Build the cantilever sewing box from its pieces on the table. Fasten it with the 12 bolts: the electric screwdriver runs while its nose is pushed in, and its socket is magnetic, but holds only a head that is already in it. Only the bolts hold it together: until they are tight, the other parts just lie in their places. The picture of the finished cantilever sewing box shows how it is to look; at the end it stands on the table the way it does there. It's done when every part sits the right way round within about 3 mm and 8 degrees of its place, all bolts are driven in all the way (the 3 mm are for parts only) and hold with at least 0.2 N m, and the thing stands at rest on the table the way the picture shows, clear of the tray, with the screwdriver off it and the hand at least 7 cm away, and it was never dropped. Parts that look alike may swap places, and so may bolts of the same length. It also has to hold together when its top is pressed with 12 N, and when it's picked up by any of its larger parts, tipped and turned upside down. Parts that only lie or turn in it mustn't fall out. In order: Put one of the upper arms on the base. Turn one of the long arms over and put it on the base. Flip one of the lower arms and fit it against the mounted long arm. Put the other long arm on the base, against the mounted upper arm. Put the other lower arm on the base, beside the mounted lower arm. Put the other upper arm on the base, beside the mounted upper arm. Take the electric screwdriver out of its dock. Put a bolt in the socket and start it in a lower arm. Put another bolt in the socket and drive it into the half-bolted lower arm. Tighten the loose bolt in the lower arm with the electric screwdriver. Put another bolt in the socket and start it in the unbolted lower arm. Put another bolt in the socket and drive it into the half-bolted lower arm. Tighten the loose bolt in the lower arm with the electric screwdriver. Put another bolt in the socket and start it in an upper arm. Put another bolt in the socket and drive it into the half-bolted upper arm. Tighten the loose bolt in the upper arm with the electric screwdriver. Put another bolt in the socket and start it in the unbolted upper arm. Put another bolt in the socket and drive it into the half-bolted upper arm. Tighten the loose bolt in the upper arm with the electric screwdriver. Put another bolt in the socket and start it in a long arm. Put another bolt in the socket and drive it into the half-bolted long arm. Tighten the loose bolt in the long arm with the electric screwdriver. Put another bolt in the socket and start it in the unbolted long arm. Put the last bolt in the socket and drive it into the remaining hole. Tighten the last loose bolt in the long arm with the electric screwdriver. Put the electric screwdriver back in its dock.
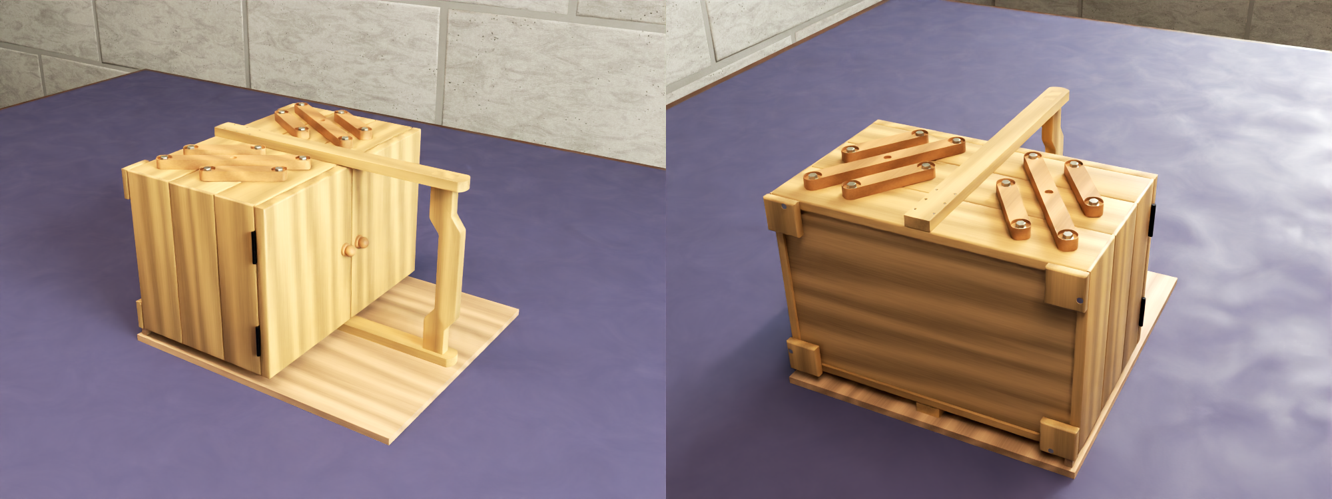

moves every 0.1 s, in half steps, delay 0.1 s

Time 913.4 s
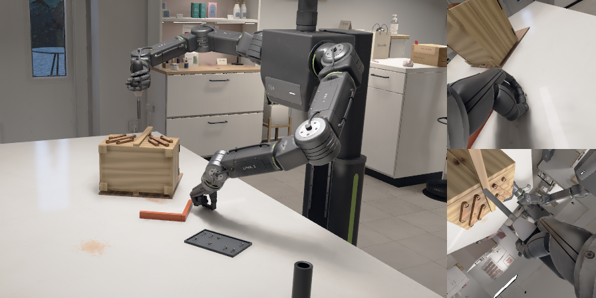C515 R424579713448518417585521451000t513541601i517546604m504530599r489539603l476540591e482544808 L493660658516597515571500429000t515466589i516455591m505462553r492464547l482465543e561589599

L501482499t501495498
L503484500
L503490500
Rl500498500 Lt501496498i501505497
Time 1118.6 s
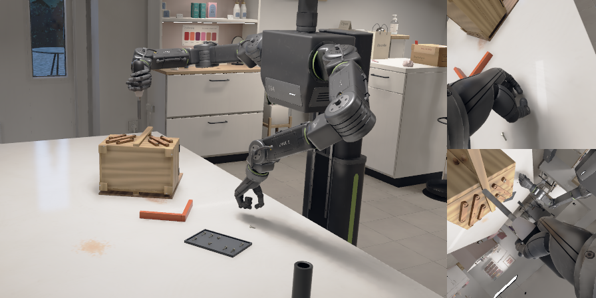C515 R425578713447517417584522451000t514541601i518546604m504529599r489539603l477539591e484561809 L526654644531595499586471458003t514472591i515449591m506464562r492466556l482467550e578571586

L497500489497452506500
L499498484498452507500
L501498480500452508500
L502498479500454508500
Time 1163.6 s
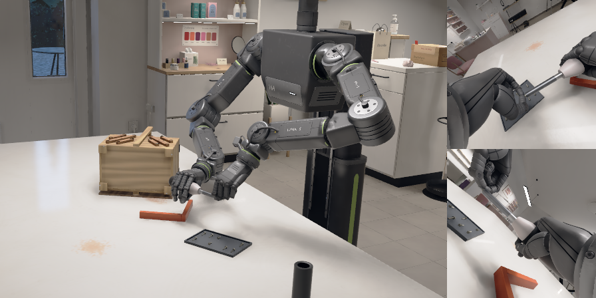C515 R476643628467572439471430434000t514541601i518546604m504529598r489539603l477538590e485606742 L502636612484598515568500573000t514466590i516456592m506462553r491464547l482465543e590572587

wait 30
Rm500498498
hold
Rl501498499
Rm500499500
R504496499
R506496497
R509496495l500499500
R510496493
R511496495
hold
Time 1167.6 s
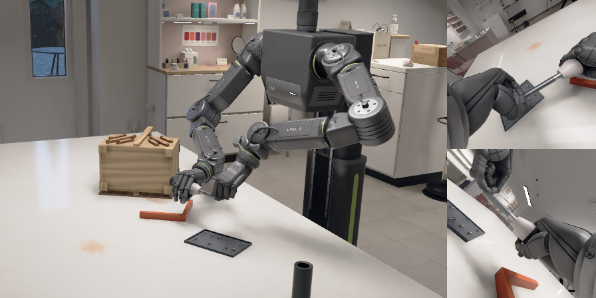C515 R476643627467572439471430434000t514541601i518546604m504529599r489539603l477538591e485606741 L502636612484598515568500573000t515466590i516456592m506462553r491464547l482465543e590572587

hold
hold
hold
hold
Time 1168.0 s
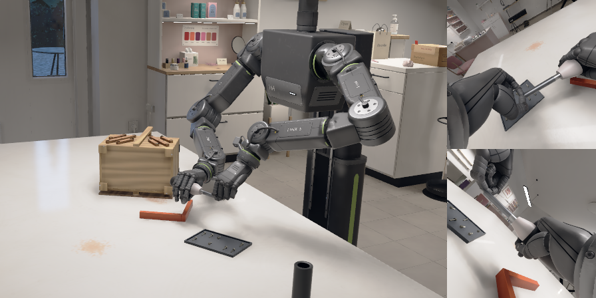C515 R477643627467572439471430434000t514541601i518546604m504529599r489539603l477538591e485606741 L502636612484598515568500573000t514466590i516456592m506462553r491464547l482465543e590572587

hold
R504498499
R504496499
hold
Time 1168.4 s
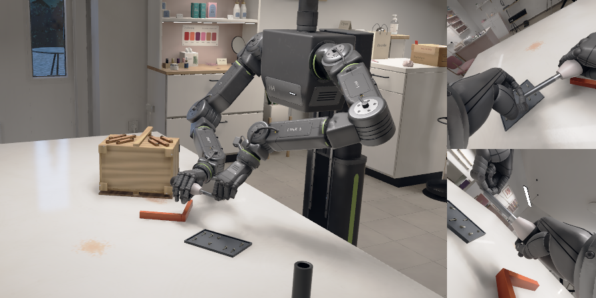C515 R477643627467572439471430434000t514541601i518546604m504529599r489539603l477538591e486606741 L502636612484598515568500573000t514466590i516456592m506462553r491464547l482465543e590572587

R506496497m500498498
R507496496e497496489
R510496493
Rm500499500
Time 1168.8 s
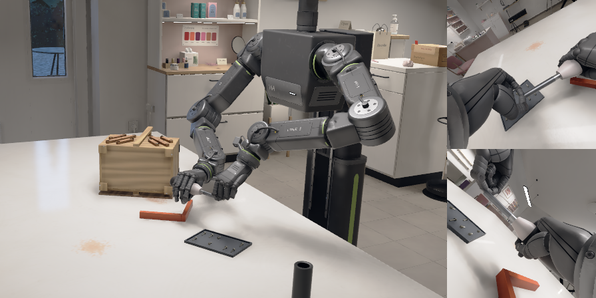C515 R477643627467571438471430435000t514541601i518546604m504529598r489539603l477538591e485606740 L502636612484598515568500573000t514466590i516456592m506462553r491464547l482465543e590572587

R510498496
hold
hold
hold
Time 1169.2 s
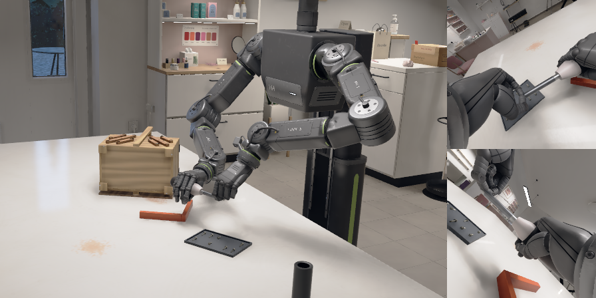C515 R477643626467571438471430435000t514541601i518546604m504529599r489539603l477538591e485606740 L502636612484598515568500573000t514466590i516456592m506462553r491464547l482465543e590572587

R507498499
hold
hold
R507496499
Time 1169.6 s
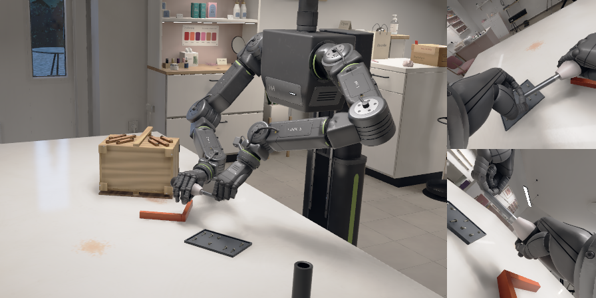C515 R477643626467571438471430435000t514541601i518546604m504529599r489539603l477538591e485606740 L502636612484598515568500573000t514466590i516456592m506462553r491464547l482465543e590572587

R504496502
R500496506
R497496508
R495498510
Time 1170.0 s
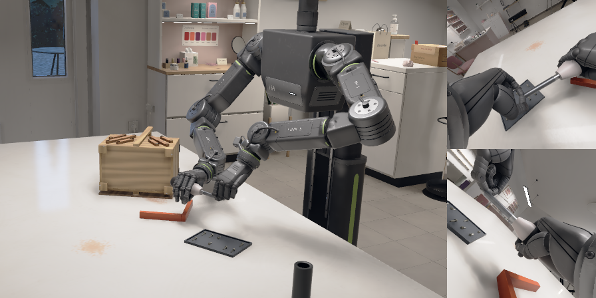C515 R477643627467571438471430435000t514541601i518546604m504529599r489539603l477538591e485606741 L502636612484598515568500573000t514466590i516456592m506462553r491464547l482465543e590572587

R497498508
hold
hold
hold
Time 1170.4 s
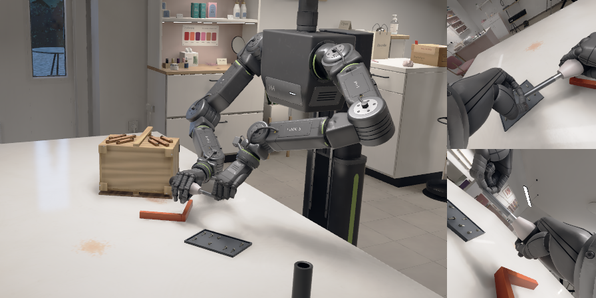C515 R476643628466572439471430434000t514541602i518546604m504529599r489539603l477538591e485606741 L502636612484598515568500573000t514466590i516456592m506462553r491464547l482465543e589572587

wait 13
Rm501498499
hold
Rm500498498
Rm500497497
hold
Rm500499499
hold
hold
hold
hold
hold
hold
hold
Rm500499500
hold
hold
hold
hold
hold
hold
hold
Lt504488492i503512491
Lt501496498i501504498
Rl500499500 Lt500501500i500499500
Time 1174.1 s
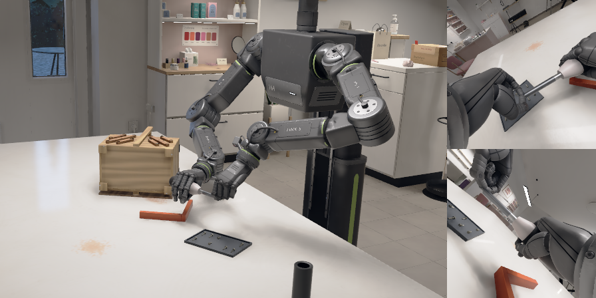C515 R476643628466572439471430434000t514541601i518546604m504529599r489539603l477538591e485606742 L502636612484598515568500573000t514466590i516456592m506462553r491464547l482465543e589572587

Lt500502500
Lt500503500i499498500
Lt500503500i499497500
Lt500505500i499494500m500501502r500500501l500500501
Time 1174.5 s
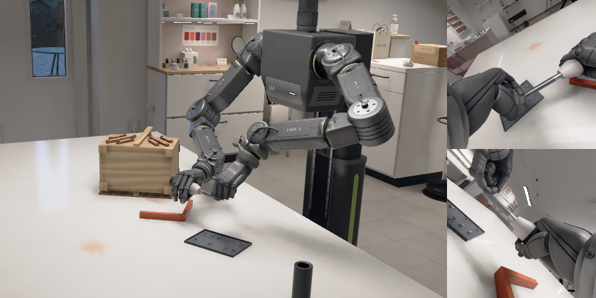C515 R476643628466572439471430434000t514541601i518546604m504529599r489539603l477539591e485606741 L502636612484598515568500573000t514469591i515454592m506462553r491464547l482465543e589573587

Lt500503500i499494500m500501505r500502503l500502502
Lm500502506r501503504l501502505
Li500499500m500501506r500500504l500501503
Li500501500m500500505r500500502l500500502
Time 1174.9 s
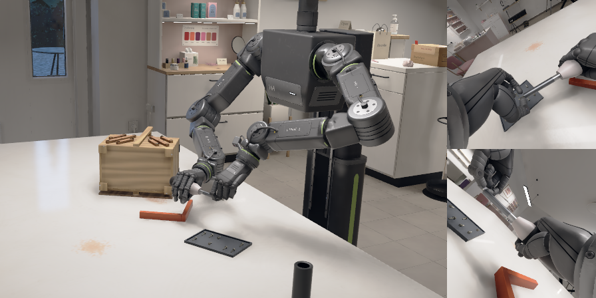C515 R476643628466572439471430434000t514541602i518546604m504529599r489539603l477539591e485606741 L502636612484598515568500573003t514472590i515448592m506464559r492466551l482467547e589573587

Lr500500502l500500501
Lr500500502l500500501
Lr500500502l500500501
Lr500500502l500500501
hold
Lr500500501l501501502
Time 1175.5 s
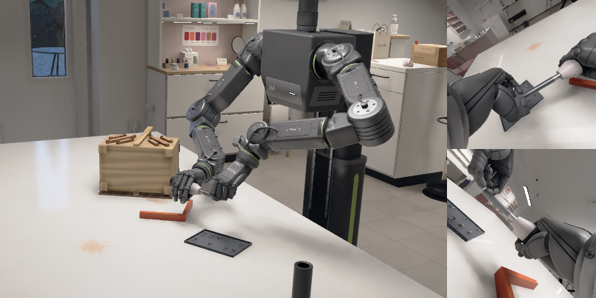C515 R476643628466572439471430434000t514541602i518546604m504529599r489539603l477539591e485606741 L502636612484598515568500573003t514472591i515449592m506463562r491466555l482467549e589573587

hold
hold
hold
hold
hold
Rl501498499
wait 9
Rl500499500
hold
hold
hold
hold
hold
hold
hold
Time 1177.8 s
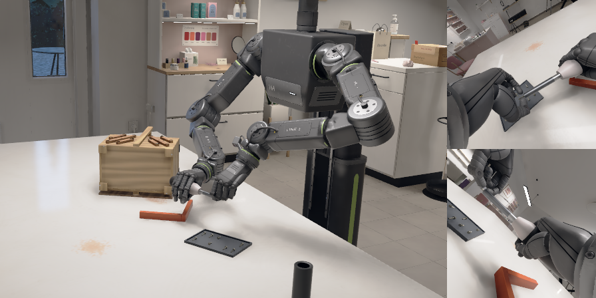C515 R476643628466572439471430434000t514541602i518546604m504529599r489539603l477538591e485606741 L502636612484598515568500573003t514472591i515449592m506463562r491466555l482468550e589573587

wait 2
R500496503 L503492500
R498496504 L504488499
R496496507 L506482495500504497500
R494496511 L509480492502508493500
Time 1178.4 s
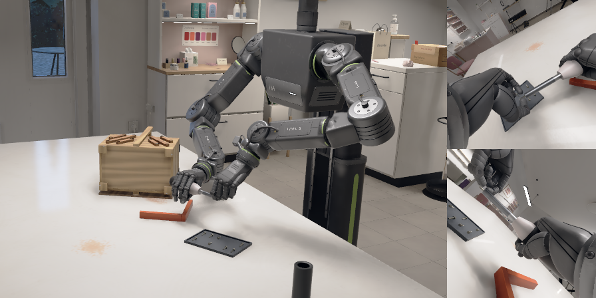C515 R476643628466572439471430434000t514541602i518546604m504529599r489539603l477538591e485606742 L502635612484598515568500573003t514472591i515449592m506463562r491466555l482468550e590572586

R491496514 L506484489503516489500
R488496517 L503492489505522482500
R487494518500500503500 L496502490505528476500
R485490519501498504500 L492510488506532475500
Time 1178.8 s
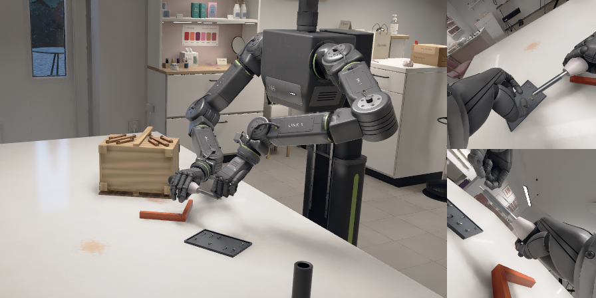C515 R474643630466572439471430434000t514541602i518546604m504529599r489539603l477538591e484606744 L503633610493598518574494567003t514472591i515449592m506463562r491466555l482468550e590568585

R487478524503494511500e478482521 L488516490506536475500
R486466529504490518500 L488520490509540478500
R488450536505484526500 L488522487510540479500
R488440542506480533500 L488522487512542483500
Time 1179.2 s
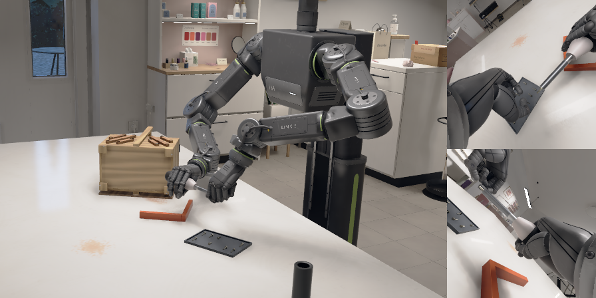C515 R472639633463570439479429432000t514541602i518546604m504529599r489539603l477538591e480602748 L502636608511597522584480549003t514472591i515449592m506463562r491466555l482468550e586568585

R489430544507478537500e452446548 L488524487513542488500
R489426546509478541500 L488526487516544493500
R489424546509476541500 L488526484516544499500
R489424546507476543500e458432551 L488528484515542505500
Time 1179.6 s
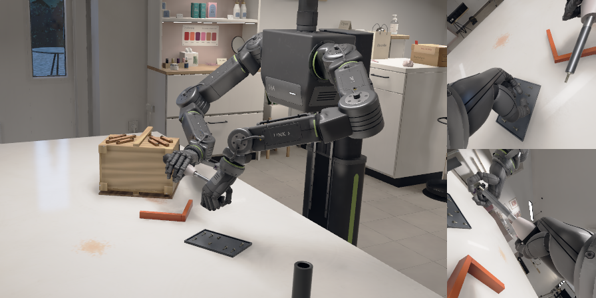C515 R469628640456564437502430428000t514541602i518546604m504529599r489539603l477538591e473593757 L500641606524594525592470526003t514472591i515449592m506463562r491466555l482468550e582568585

R489422546507476543500 L489530483512540513500
R489422546509476544500 L491532481511538520500
R487422548510476543500 L491534481506536527500
R487424548510476543500 L491534481503532533500
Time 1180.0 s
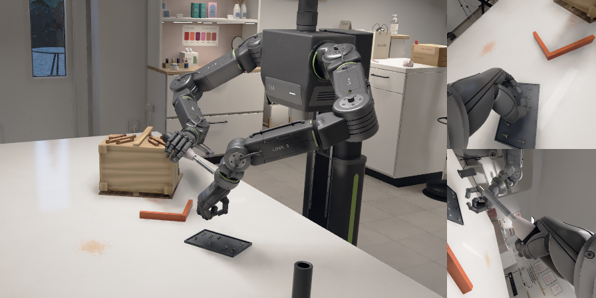C515 R467616647450555433528437427000t514541602i518546604m504529599r489539603l477538591e467582765 L498646603523593527597475502003t514472591i515449592m506463562r491466555l482468550e580572586

R487424548509476541500 L492532483499526534500
R489424549509474541500e487428553 L493528484495518532500
R489424549509474541500t505516492 L495522489494512528500
R489422549507476543500 L497516491494508520500
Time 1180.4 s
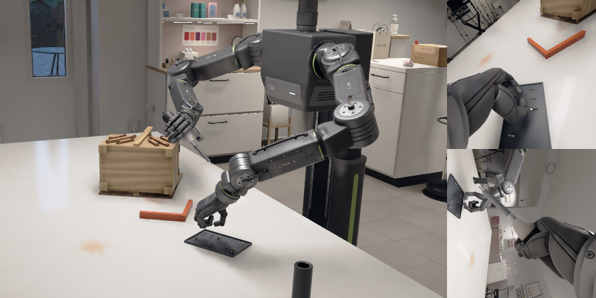C515 R465604655448547429551450430000t514541602i518546604m504529599r489539603l477538591e464571774 L496651600510596525599493488003t514472591i515449592m506463562r491466555l482468550e582576588

R487422548507476543500 L499508496495504513500
R486422546509476544500
R486422546510476543500 L501500501
R487422545510476543500
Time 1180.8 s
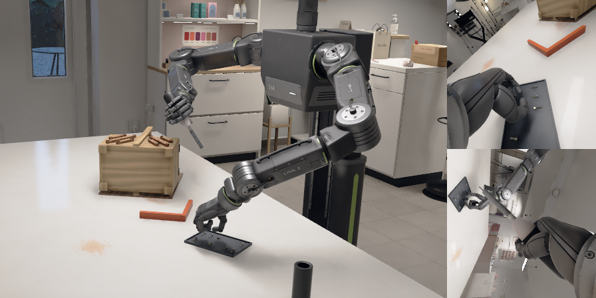C515 R463591662448537423571468437000t514541601i518546604m504529599r489539603l477538591e466562784 L495653599504597522599500485003t514472591i515449592m506463562r491466555l482468550e583577588

R486426546509476541500
R486432549509476541500
R481452556509476541500
R480472560509476544500
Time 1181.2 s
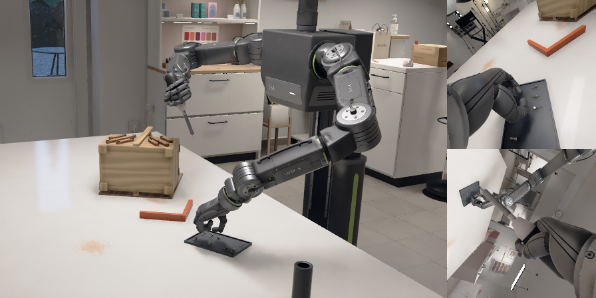C515 R461579669451529418584490446000t514541601i518546604m504529599r489539603l477538591e470561792 L496653599503597522599500485003t514472591i515449592m506463562r491466555l482468550e583577588

R480498566509476541500
R478518567507478540500
R481530562508480534500
R484534551505484528500
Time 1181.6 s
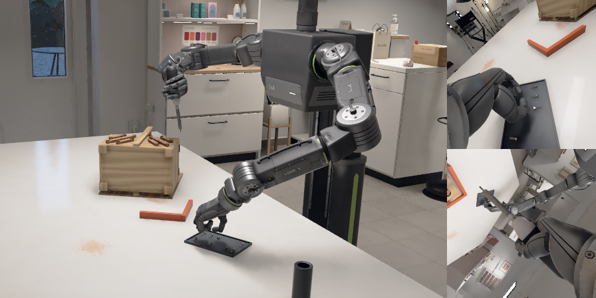C515 R457579679456521413590512458000t514541601i518546604m504529599r489539603l477538591e475563799 L496653599504597522599500485003t514472591i515449592m506463562r491466555l482468550e583577588

R489528535504490518500
R494522520503494511500
R498514510
hold
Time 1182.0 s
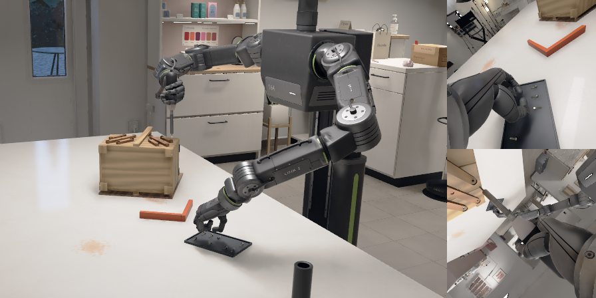C515 R455584685459518411590523463000t514541601i518546604m504529599r489539603l477538591e478564801 L496653599504597522599500485003t514472591i515449592m506463562r491466555l482468550e583577588

hold
hold
hold
hold
hold
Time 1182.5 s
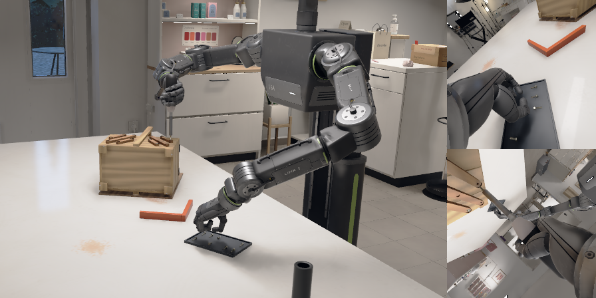C515 R455584685459518411590523463000t514541601i518546604m504529599r489539603l477538591e478564801 L496653599504597522599500485003t514472591i515449592m506463562r491466555l482468550e583577588

hold
hold
hold
hold
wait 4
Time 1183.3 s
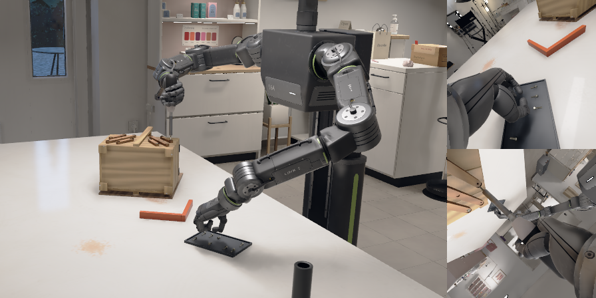C515 R455584685459518411590523463000t514541601i518546604m504529599r489539603l477538591e478564801 L496653599504597522599500485003t514472591i515449592m506463562r491466555l482468550e583577588

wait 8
R503500503
R504502504
hold
R504500504
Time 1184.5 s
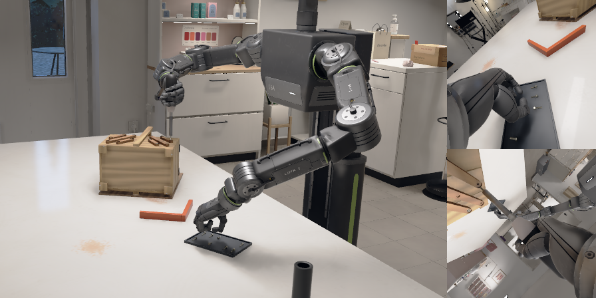C515 R456585685459518411590523463000t514541601i518546604m504529599r489539603l477538591e478564802 L496653599504597522599500485003t514472591i515449592m506463562r491466555l482468550e583577588

hold
hold
hold
hold
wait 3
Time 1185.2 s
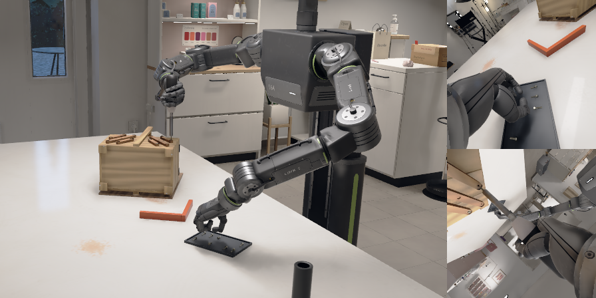C515 R456585685459518411590523463000t514541601i518546604m504529599r489539603l477538591e478564802 L496653599504597522599500485003t514472591i515449592m506463562r491466555l482468550e583577588

R501498501
R501500501
R501502501
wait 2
R504500502
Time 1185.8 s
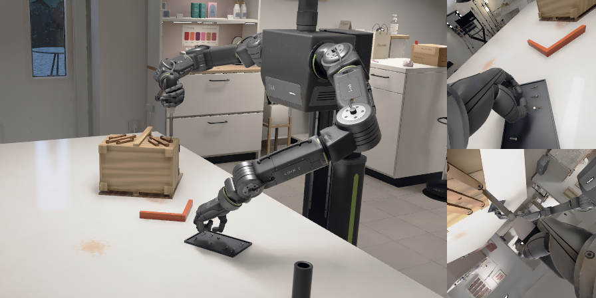C515 R456585685459518411590523463000t514541601i518546604m504529599r489539603l477538591e478564802 L496653599504597522599500485003t514472591i515449592m506463562r491466555l482468550e583577588

R504502502
hold
hold
R501500501
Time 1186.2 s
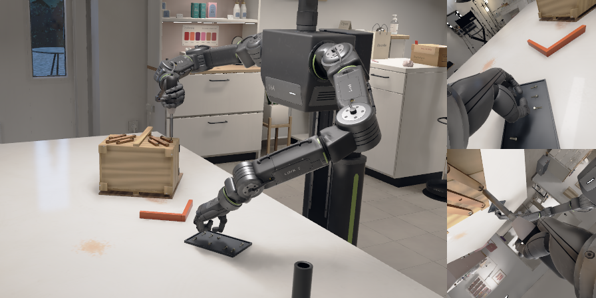C515 R456586685459518411590523463000t514541601i518546604m504529599r489539603l477538591e478564802 L496653599504597522599500485003t514472591i515449592m506463562r491466555l482468550e583577588

R501500501
R501502501l500498499
hold
hold
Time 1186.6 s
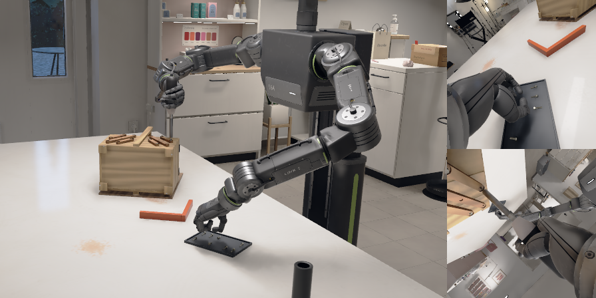C515 R456586685459518411590523463000t514541601i518546604m504529599r489539603l478538590e478564802 L496653599504597522599500485003t514472591i515449592m506463562r491466555l482468550e583577588

hold
R503500500
R501500501
R500500500l499499500
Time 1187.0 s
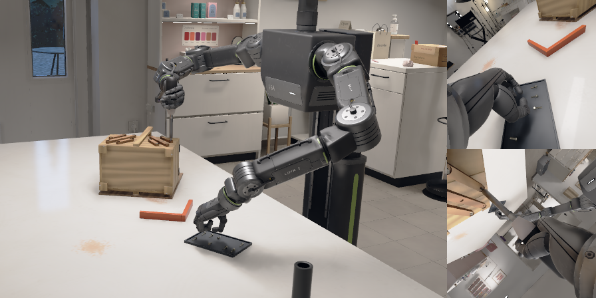C515 R456587685459518411590523463000t514541601i518546604m504529599r489539603l478538590e478564802 L496653599504597522599500485003t514472591i515449592m506463562r491466555l482468550e583577588

R497498500
R496498498
hold
hold
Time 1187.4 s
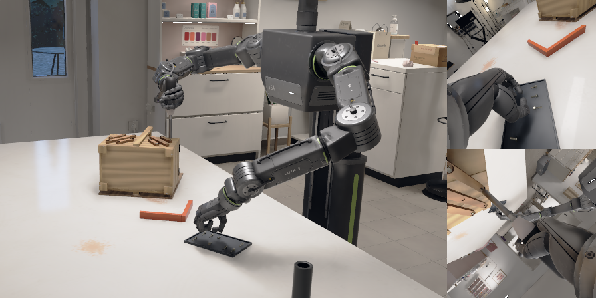C515 R455587685459518411590523464000t514541601i518546604m504529599r489539603l477539591e478565801 L496653599504597522599500485003t514472591i515449592m506463562r491466555l482468550e583577588

R501500501
hold
R503502503
hold
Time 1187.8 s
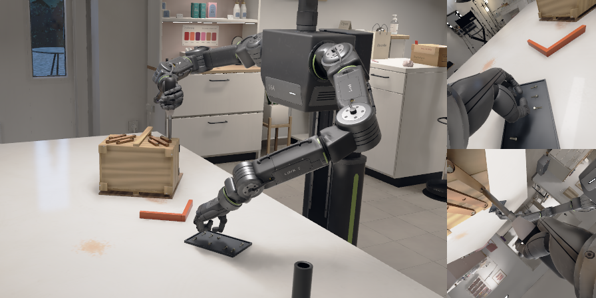C515 R455587685459518411590523463000t514541601i518546604m504529599r489539603l477539591e478565801 L496653599504597522599500485003t514472591i515449592m506463562r491466555l482468550e583577588

R501502501
hold
R503502500
R501498501
